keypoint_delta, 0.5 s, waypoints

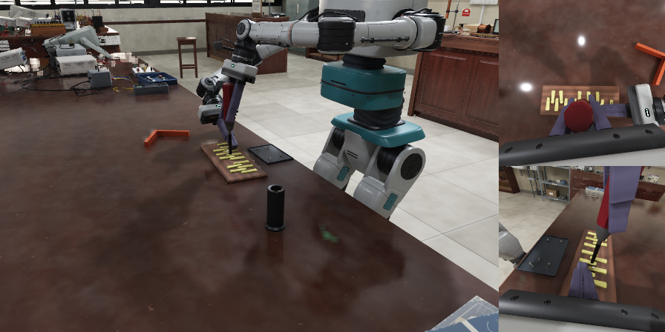R -55 455 1201, 39 58 -72, -88 0 -48, 0. L -70 342 1153, -27 95 -16, -51 0 86, 33. Base. Camera 489, 0 40 91, 100 0 0

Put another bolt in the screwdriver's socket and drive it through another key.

R500494502503502502495502498 L515461482514499477479500534 B500500500
